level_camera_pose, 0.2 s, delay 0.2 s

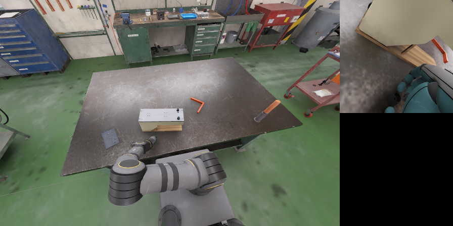R -120 790 305, 1 100 -1, 47 0 88, 19, tips 14 18 90, 14 61 92, 5 36 62. Base. Camera 1551, 0 80 59, 100 0 0
R470698326501600499547500588019t500500500i500500500m500500500 B500500500

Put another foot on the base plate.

R470699326501600499547500588019
